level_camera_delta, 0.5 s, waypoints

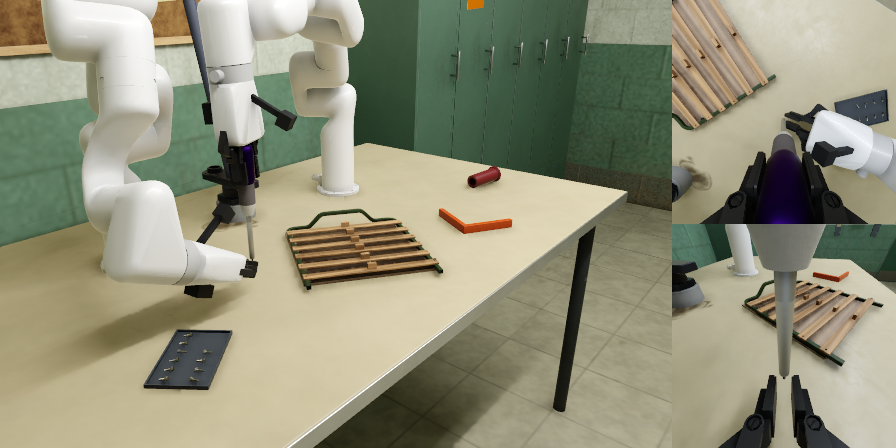R -183 450 924, 49 44 75, 84 0 -55, 15. L -169 264 947, 7 100 -3, -31 -1 -95, 36. Camera 512, -1 37 93, 100 2 0

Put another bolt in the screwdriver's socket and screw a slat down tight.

R485490475496503512500 L510488503500503500464
